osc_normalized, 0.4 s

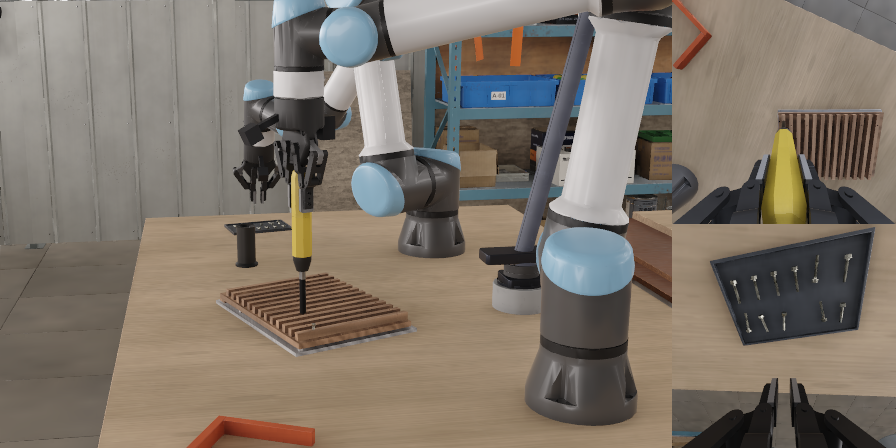R 423 -767 73, 1 -31 -95, 100 5 0, 12. L 416 161 255, 0 -1 -100, 37 -93 0, 29. Camera 569 1569 539, -14 -96 -23, -99 15 0

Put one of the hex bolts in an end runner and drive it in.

[0.000, 0.001, 0.000, 0.000, 0.000, 0.000, 0.71, -0.041, -0.017, -0.034, 0.000, 0.000, 0.000, 0.55]
